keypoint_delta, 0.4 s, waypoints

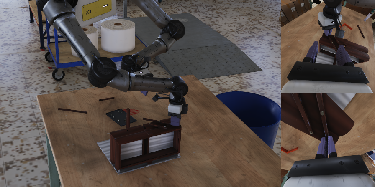R 175 995 1638, 1 100 0, 30 0 95, 6. L 67 900 1765, 60 36 -71, -76 0 -65, 54. Base. Camera 1174, 1 46 89, 100 -2 0

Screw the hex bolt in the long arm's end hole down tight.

R499501500488500519511500481 L501501502496499498497499496 B500500500
